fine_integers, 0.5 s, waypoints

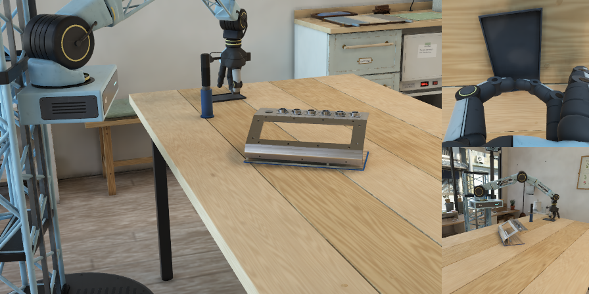R 545 735 19, -2 3 -100, -17 99 4, 0, tips 0 -13 158, 30 116 165, 0 10 160, -30 114 165. Camera 409 -1680 579, 3 95 -31, 100 -4 -3
54520,73547,1923,2622,-31143,-553,0,0,-1317,15767,3034,11553,16483,0,962,15972,-3034,11440,16534

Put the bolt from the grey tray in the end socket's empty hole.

55739,74310,1723,4902,-28250,-857,22,0,-1255,15692,3034,11857,16224,0,832,15847,-3034,11456,16479
